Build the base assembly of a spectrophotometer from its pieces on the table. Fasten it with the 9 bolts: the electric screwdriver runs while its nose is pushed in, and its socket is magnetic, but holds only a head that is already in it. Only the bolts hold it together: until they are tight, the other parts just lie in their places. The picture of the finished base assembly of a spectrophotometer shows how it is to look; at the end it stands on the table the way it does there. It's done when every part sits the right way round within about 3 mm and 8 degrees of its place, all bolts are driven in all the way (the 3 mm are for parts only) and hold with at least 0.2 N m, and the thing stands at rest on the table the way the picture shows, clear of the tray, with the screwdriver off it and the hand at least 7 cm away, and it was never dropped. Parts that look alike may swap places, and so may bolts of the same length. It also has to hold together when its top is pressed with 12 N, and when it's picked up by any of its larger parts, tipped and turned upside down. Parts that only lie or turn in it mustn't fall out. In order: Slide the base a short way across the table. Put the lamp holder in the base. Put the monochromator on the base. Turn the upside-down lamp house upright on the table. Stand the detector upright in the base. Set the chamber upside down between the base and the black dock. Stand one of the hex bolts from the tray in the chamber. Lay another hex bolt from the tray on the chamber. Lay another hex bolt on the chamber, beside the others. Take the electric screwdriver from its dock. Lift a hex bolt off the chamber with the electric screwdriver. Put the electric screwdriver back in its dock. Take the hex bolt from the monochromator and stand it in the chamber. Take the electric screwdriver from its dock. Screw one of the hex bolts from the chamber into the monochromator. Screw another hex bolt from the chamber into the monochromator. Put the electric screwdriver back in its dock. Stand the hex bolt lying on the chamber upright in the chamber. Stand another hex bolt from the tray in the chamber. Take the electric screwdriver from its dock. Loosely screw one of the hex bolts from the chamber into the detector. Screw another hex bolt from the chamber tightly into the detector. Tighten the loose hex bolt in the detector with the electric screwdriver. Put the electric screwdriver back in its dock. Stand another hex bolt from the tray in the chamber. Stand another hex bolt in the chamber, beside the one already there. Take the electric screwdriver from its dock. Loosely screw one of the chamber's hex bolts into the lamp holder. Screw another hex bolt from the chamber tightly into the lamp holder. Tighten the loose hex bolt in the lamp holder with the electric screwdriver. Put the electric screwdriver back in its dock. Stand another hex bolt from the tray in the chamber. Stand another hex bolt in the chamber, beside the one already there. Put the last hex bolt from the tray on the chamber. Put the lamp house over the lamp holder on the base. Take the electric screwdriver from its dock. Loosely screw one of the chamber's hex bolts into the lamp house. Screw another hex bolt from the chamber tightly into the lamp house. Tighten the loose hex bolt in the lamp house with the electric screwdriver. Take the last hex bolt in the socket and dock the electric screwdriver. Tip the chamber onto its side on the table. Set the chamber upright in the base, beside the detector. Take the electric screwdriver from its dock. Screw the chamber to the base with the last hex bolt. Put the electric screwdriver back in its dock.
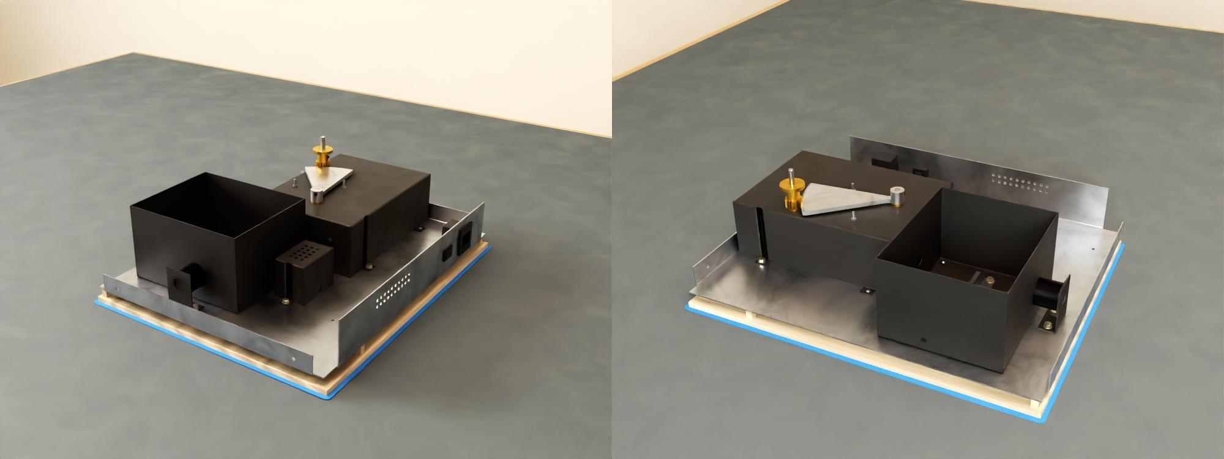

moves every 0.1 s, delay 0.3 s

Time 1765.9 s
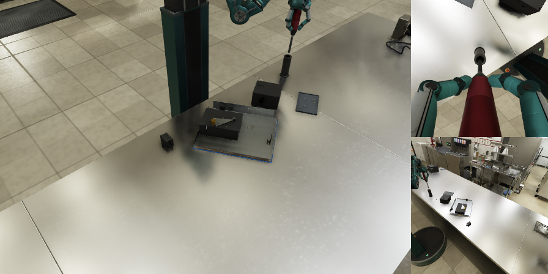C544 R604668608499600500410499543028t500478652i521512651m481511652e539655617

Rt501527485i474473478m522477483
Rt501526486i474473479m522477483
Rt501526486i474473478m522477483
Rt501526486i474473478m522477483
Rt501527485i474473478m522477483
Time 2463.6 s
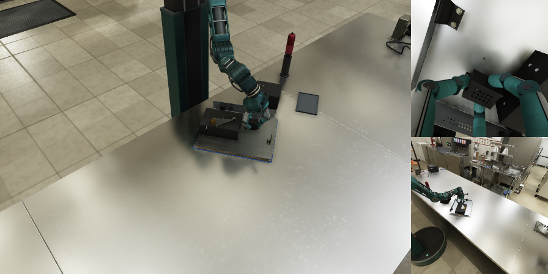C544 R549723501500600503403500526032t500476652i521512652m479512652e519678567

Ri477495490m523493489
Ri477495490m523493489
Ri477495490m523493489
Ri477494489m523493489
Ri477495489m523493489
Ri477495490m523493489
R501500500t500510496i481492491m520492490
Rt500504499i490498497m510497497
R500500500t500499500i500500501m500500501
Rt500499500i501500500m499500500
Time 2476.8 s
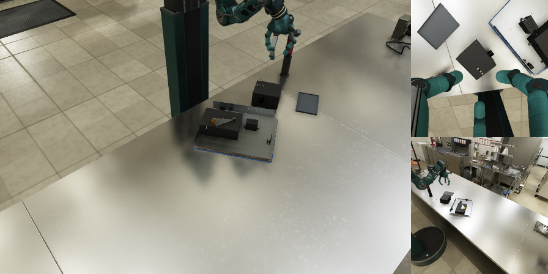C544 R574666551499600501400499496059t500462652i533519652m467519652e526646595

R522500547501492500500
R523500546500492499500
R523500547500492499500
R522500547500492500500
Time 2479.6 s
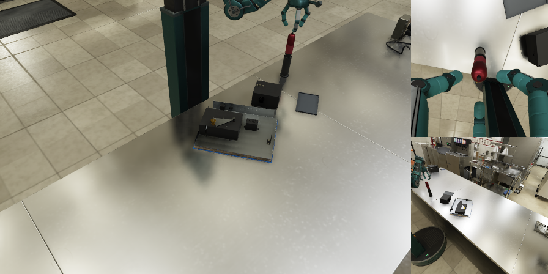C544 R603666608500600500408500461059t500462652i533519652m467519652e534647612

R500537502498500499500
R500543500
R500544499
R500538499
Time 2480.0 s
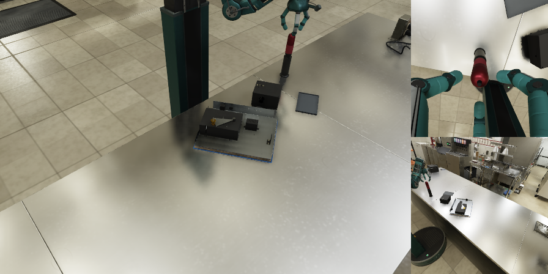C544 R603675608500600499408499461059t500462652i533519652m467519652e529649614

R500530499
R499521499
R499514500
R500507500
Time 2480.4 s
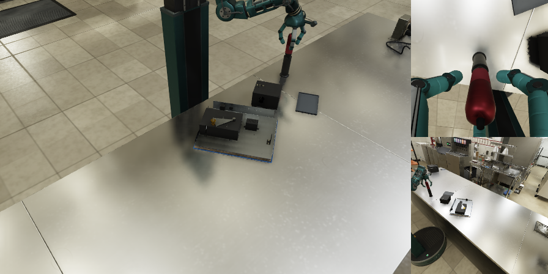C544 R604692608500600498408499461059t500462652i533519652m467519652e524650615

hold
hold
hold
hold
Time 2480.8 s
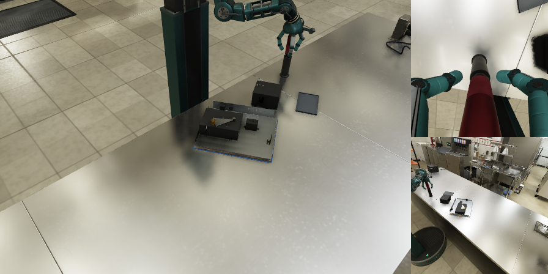C544 R603698608501600498408500461059t500462652i533519652m467519652e523650615

hold
R500501500
hold
R500502500
R500502500
R500502501
R500502501
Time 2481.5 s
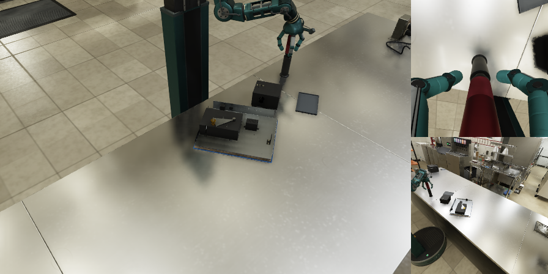C544 R603698608501600498408500461059t500462652i533519652m467519652e523650615

R500502500
R499502499
R499503499
R500504500
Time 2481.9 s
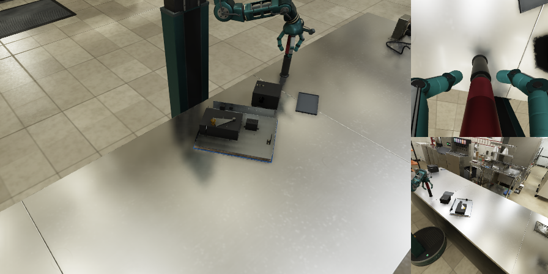C544 R604699608501600498408500461059t500462652i533519652m467519652e523650615

hold
R500500500
hold
hold
hold
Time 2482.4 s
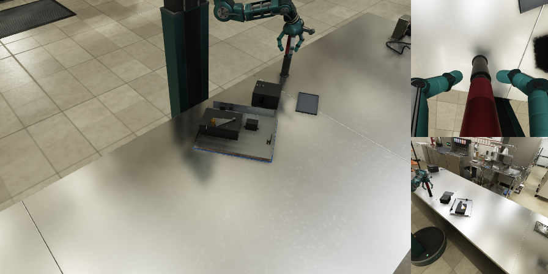C544 R604699608501600498408500461059t500462652i533519652m467519652e523650615

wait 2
Rt500503500i497498500m502499500
Rt500504500i496497500m503498500
Rt500504500
Rt500504500i496498500m503498500
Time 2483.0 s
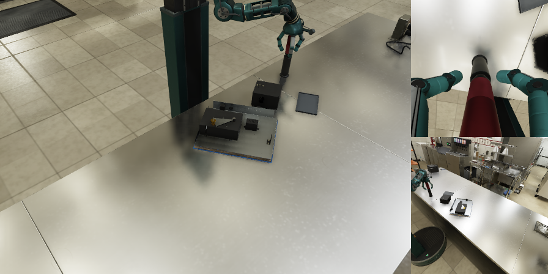C544 R604699608501600498408500461059t500462652i533519652m467519652e523650615

Rt500504500i496498500m503498500
Rt500504500i496498500m503498500
Rt500504500i496498500m503498500
Rt500504500i496498500m503498500
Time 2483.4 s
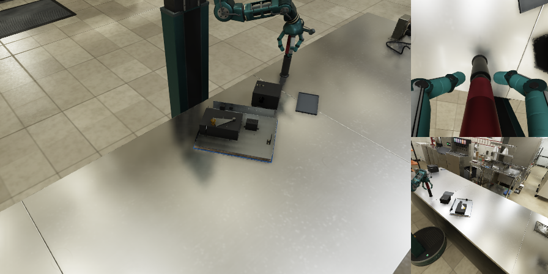C544 R604699608501600498408500461048t500468652i528516652m471517652e523650615

Rt500504500i496498500m503498500
Rt500504500i496498500m503498500
Rt500504501i496498500m503498501
Rt500504501i498499500m503498501
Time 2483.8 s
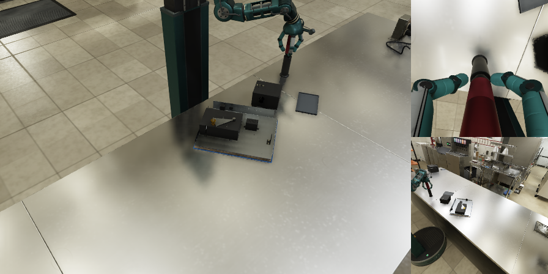C544 R604699608501600498408500461039t500473652i523514652m475515652e523650615

Rt500504500i500500499m504498500
Rt500506500m502499500
Rt500507497i490494496m509495496
Rt500517492i477487489m521488489
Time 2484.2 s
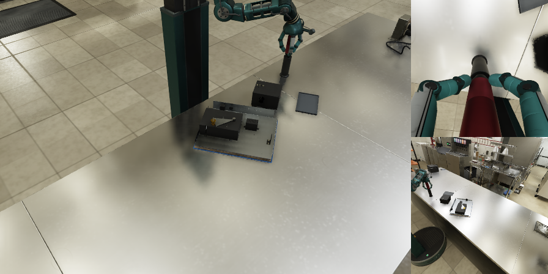C544 R604699608501600498408500461033t500478653i523513652m477513653e523650615

R499501500t500526485i467481479m532482479
Rt500527484i466481477m533481477
hold
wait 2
Rt500525485
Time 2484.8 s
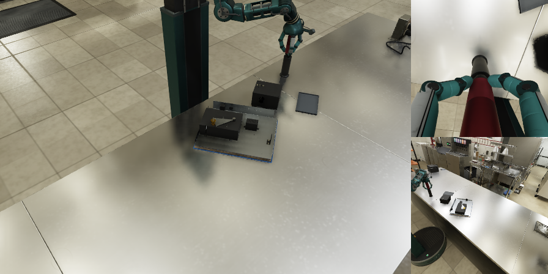C544 R604699608501600497408500461028t500480652i520512652m479512652e522650615

hold
Rm533482478
Rm533482478
Rm533482478
Rm533482478
Rm533482478
Rm533482478
Rm533482478
Rm533482478
Rm533482478
Rm533483478
Rm533483478
Rm533483478
Rm533483478
Rm533483478
Rm533483478
Rm533483478
Ri467482478m533483478
Ri467482478m533483478
Ri467482478m533483478
Ri466482478m533483478
Ri466482478m533483478
Ri466482478m533483478
Ri467482477m533483477
Ri467482477m534483477
Ri466482478m534483478
Ri466482478m534483478
Ri466482478m534483478
Ri466482477m534484477
Ri466482477m534484477
Ri466482478m534484478
Ri466482478m534484478
Ri466482478m534484478
Ri466482477m534484477
Ri466482477m534484477
Ri466482478m534484478
Ri466482478m534484478
Ri466482478m534484478
Ri466482477m534484477
Ri466482477m534484477
Ri466482478m534484478
Ri466482478m534484478
Ri466482478m534484478
Ri466482477m534484477
Ri466482477m534484477
Ri466482477m534484477
Ri466482478m534485478
Ri466482478m534485478
Ri466482478m534485478
Ri466483477m534485477
Ri466483477m535485477
Ri466483477m535485477
Ri466483478m535485478
Ri466483478m535485478
Ri466483477m535485477
Ri466483477m535485477
Ri466483477m535485477
Ri466483477m535485477
Ri466483477m535485477
Ri466483477m535485477
Ri466483477m535485477
Ri466483477m535485477
Ri466483477m535485477
Ri466483477m535485477
Ri466483477m535485477
Ri466483477m535485477
Ri466483477m535485477
Ri466483477m535485477
Ri466483477m535485477
Ri466483477m535485477
Ri466482477m535485477
Rt501525486i466482477m535485477
Rt500523487i468484480m531485480
Rt500511495i484492493m516494493
Rt500499500i500500501m500500501
Rt500499500i501500500m499500500
Rt500499500i501501500m499501500
Rt500499499i501501499m499501499
Rt500497499i503502499m497502499
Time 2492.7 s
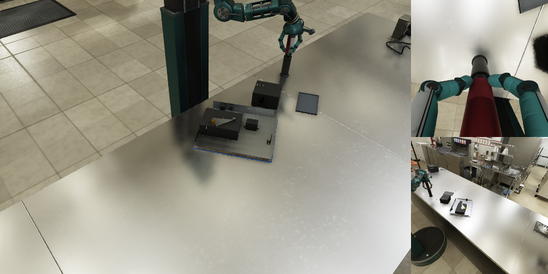C544 R603699608501600497408500461033t500477653i522513653m478513653e522650615

Rt500491500i507504500m494504500
Rt500491500
Rt500494501i503502501m497502501
hold
Rt500494500i505503500m495503500
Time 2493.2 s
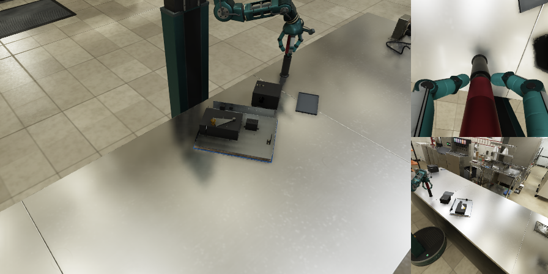C544 R603699608501600498408500461046t500469652i528516652m473516652e522650615

hold
hold
hold
hold
hold
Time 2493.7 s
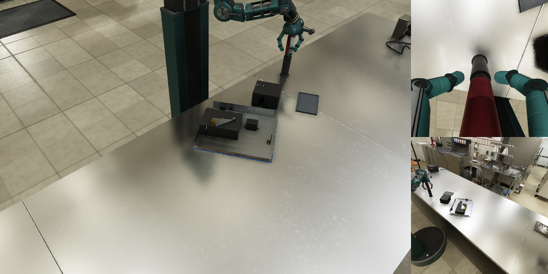C544 R603699608501600498408500461058t500463652i532519653m468518652e522650615

R500499500
R500497500
R501497500
R501498499
hold
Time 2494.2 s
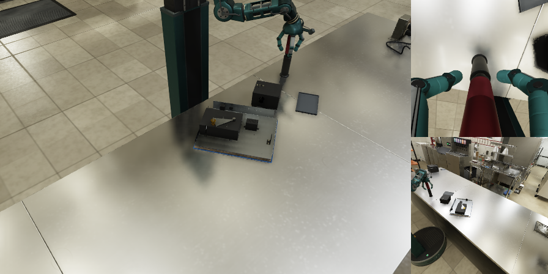C544 R603698608501600498408500461060t500462652i533519652m467519652e522650615

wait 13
R499500500
hold
R499500500
hold
hold
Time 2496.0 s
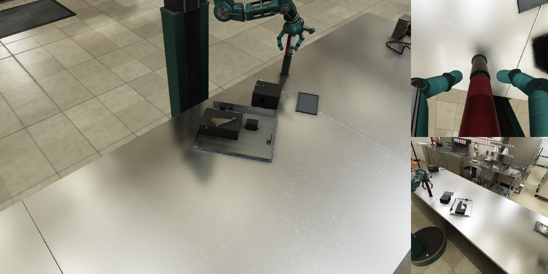C544 R603698608501600498408500461060t500462652i533519652m467519652e522650615

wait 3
R500501500
R500502500
R500502500
R500502500
R499502500
R499502500
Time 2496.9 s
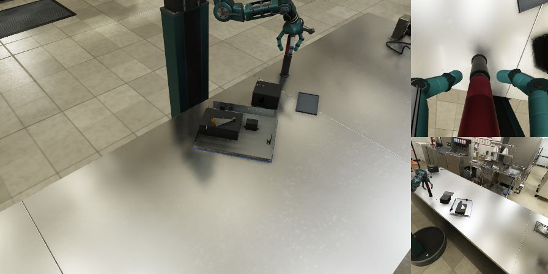C544 R603698608501600498408500461060t500462652i533519652m467519652e522650615

R500502500
R500503500
R500504499
hold
R500500500
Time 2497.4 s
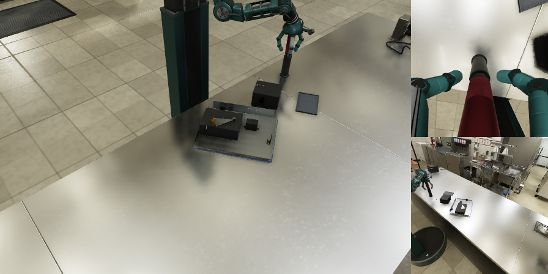C544 R603699608501600498408500461060t500462652i533519652m467519652e522650615

hold
hold
hold
hold
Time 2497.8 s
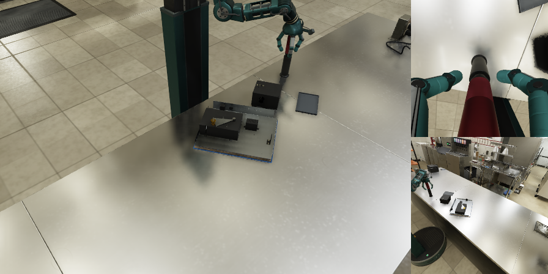C544 R603699608501600498408500461060t500462652i533519652m467519652e522650615

hold
R499501500t500503500i497498500m503498500
Rt500504500i496498500m504498500
Rt500504500i496498500m504498500
Rt500504500i496498500m504498500
Rt500504500i496498500m504498500
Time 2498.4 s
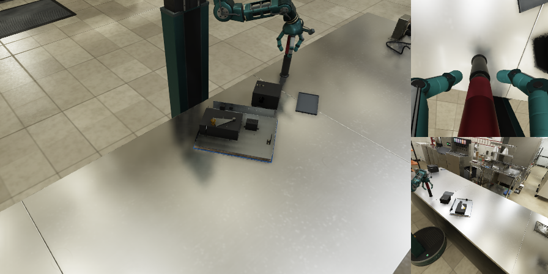C544 R603699608501600498408500461057t500463652i532519652m468518652e522650615

Rt500504500i496498500m504498500
Rt500504500i496498500m504498500
Rt500504500i496498500m504498500
Rt500504500i496498500m504498500
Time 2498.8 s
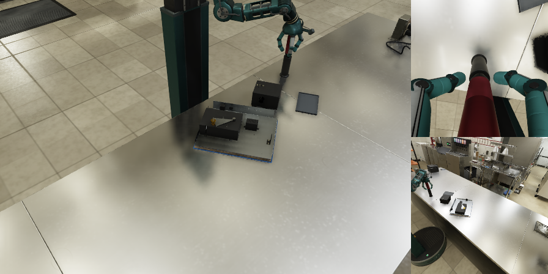C544 R603699608501600498408500461047t500468652i528516652m473516652e522650615

Rt500504500i496498500m504498500
Rt500504500i496498500m504498500
Rt500504500i496498500m504498500
Rt500499500i499500500m504497500
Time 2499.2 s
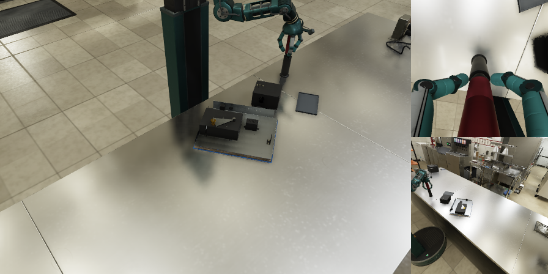C544 R603699608501600498408500461037t500473652i523514652m477513652e522650615

Rt500507498i490494496m509495496
Rt500517492i478487487m522487487
Rt500527486i468481478m532482478
Rt500527485i468481477m532482477
Rt500526486
Ri469482478
hold
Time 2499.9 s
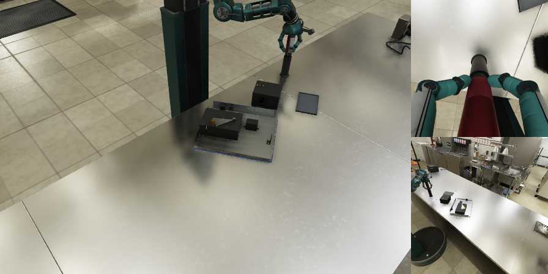C544 R603699608501600498408500461028t500477652i520511652m481511652e522650615

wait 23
Ri469481478
Ri469481478
Ri469481478
Ri469481478
Ri469481478
Ri469481478
Ri469481478
Ri469481478
Ri469481478m531481477
Ri469481478
Ri469481478
Ri469481478
Ri469481478
Ri469481478
Ri469481478
Ri469481478m531481477
R500499500i469481478m531481477
R500495500i469481478m531481477
R500490500i469481478m531481477
R500480500i470481478m531481477
R500470500i470481478m531481477
R500460500i470481478m531481477
R500453500i470481478m531481477
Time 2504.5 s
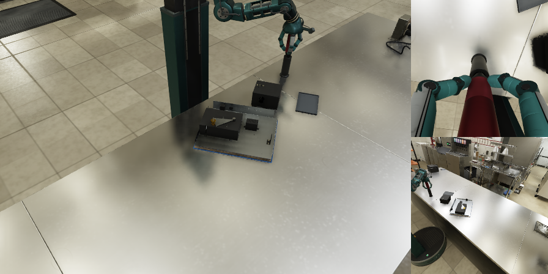C544 R603695608501600498408500461028t500477652i520511652m481511652e523650615

R500449499501500501500i470481478m531481477
R499450496502501501500i470481478m531481477
R493463487502505501500i470481478m531481477
R485478477501510501500i470481478m531481477
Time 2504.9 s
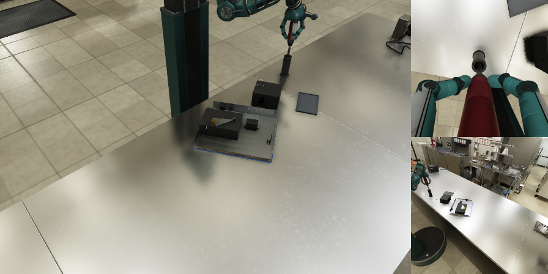C544 R603676608501600498408500461028t500477652i520511652m481511652e528649614

R478493468501515501500i470481478m531481477
R474503463500518501500i470481478m531481477
R473507461500519500500i470481478m531481477
R473508461499519500500i470481478m531481477
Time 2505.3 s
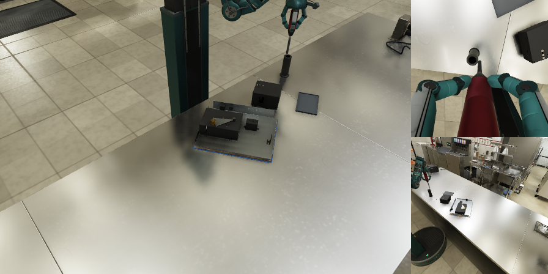C544 R597666599500600500403500474028t500477652i520511652m481511652e530648611

R473508461499518500500i470481478m531481477
R473508461499518500500i470481478m531481477
R473508460499519501500i470481478m531481477
R473507460499519501500i470481478m531481477
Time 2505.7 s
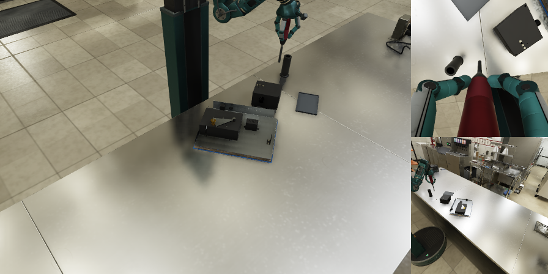C544 R585669582500600500400500502028t500477652i520511652m481511652e521650610

R474506462500518500500i470481478m531481477
R476506466500516500500i470481478m531481477
R481505474499513501500i470481478m531481477
R487503481499509501500i470481478m531481477
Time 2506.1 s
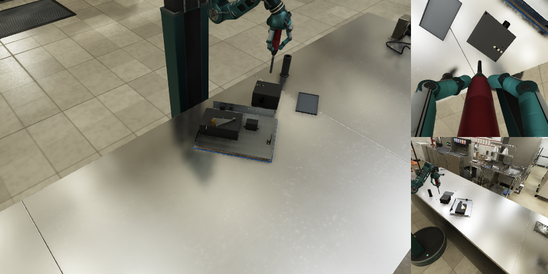C544 R573673566500600501404500530028t500477652i520511652m481511652e516650610

R493501490499505500500i470481478m531481477
Ri470481478m531481477
Ri470481478m531480477
Ri470481478m530480477
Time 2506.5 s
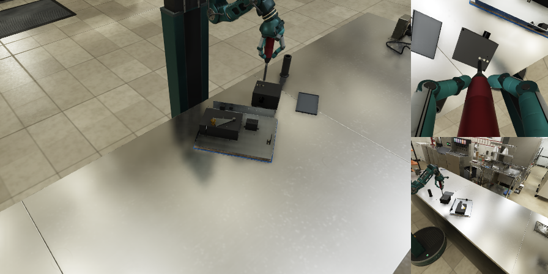C544 R566675557500600500410500543028t500477652i520511652m481511652e515651609

Ri470481478m530480477
R500499500i470481479m530480477
Ri470481479m530480478
Ri470481478m530480477
Ri470481478m530480477
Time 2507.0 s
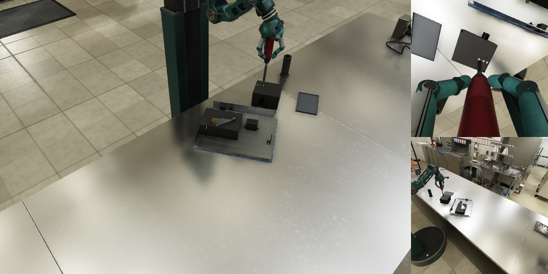C544 R566675557500600500410500543028t500477652i520511652m481511652e515651610

Ri470481479m530480477
Ri470481479m530480477
Ri470481479m530480478
Ri470481479m530480478
Ri470480479m530480477
Ri470480479m530480477
Ri470480479m530480477
Ri470480479m530480477
Ri470480479m530480477
Ri470480479m530480477
Ri470480479m530480477
Ri470480479m530480477
Ri470480479m530480477
Ri470480479m530480477
Ri470480479m530480477
Ri470480479m530480477
Ri470480479m530480477
Ri470480479m530480477
Ri470480479m530480477
Ri470480479m530480477
Ri470480479m530480477
Ri470480479m530480477
Ri470480479m530480477
Ri470480479m530480477
Ri471480479m530480477
Ri471480479m530480477
Ri471480479m530480477
Ri471480479m530480477
Ri471480479m530480477
Ri471480479m530480477
Ri471480479m530480477
Ri471480479m530480477
R500500500i471480479m530480477
R500506500i471480479m530480477
R500512501i471480479m530480477
R501512501500500501500i471480479m530479477
R501509501i471480479m530479477
R501504500i471480479m530479477
R500501500i471480479m530479477
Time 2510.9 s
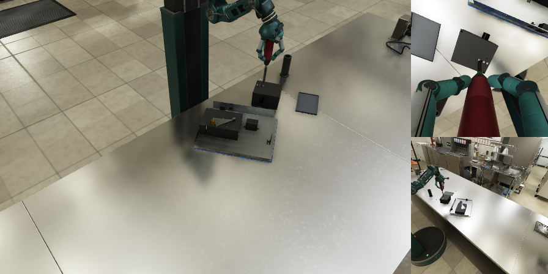C544 R567679557500600500410500543028t500477652i520511652m481511652e514651611

Ri471480479m530479477
Ri471480479m530479477
Ri471480479m530479477
Ri471480479m530479477
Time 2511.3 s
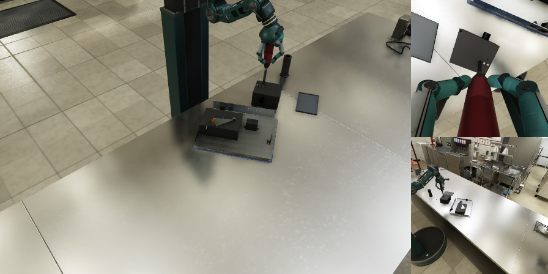C544 R567681557499600500410499543028t500477652i520511652m481511652e514651611

Ri471480479m530479477
Ri471480479m530479477
R500500501i471480479m530479477
R500502501i471480479m530479477
R500502501i471480479m530479477
R500501501i471480479m530479477
Ri471480479m530479477
R499500500i471480479m530479477
